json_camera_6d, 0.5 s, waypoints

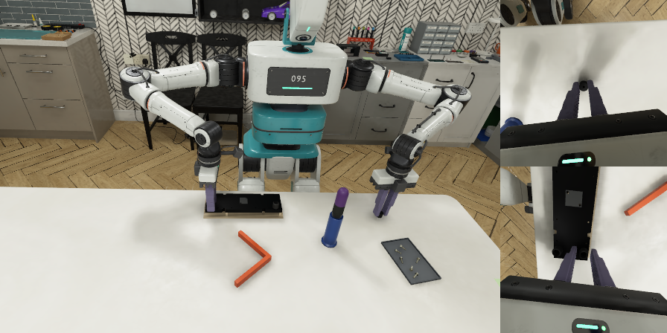R -125 121 968, -4 81 58, -2 58 -81, 31. L 444 153 1006, -3 81 58, 99 -4 12, 19. Base. Camera 718, 4 -81 -58
{"right": {"position": [-0.125, 0.121, 0.968], "rotation": [0.999, 0.042, 0.008, -0.018, 0.580, -0.814], "gripper": 0.031}, "left": {"position": [0.444, 0.153, 1.006], "rotation": [-0.122, -0.581, 0.805, 0.992, -0.045, 0.118], "gripper": 0.019}, "base": [0.000, 0.000, 0.000]}

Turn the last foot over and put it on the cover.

{"right": {"position": [-0.125, 0.118, 0.965], "rotation": [0.999, 0.042, 0.008, -0.018, 0.580, -0.814], "gripper": 0.031}, "left": {"position": [0.440, 0.110, 0.976], "rotation": [-0.165, -0.573, 0.803, 0.984, -0.041, 0.173], "gripper": 0.000}, "base": [0.000, 0.000, 0.000]}
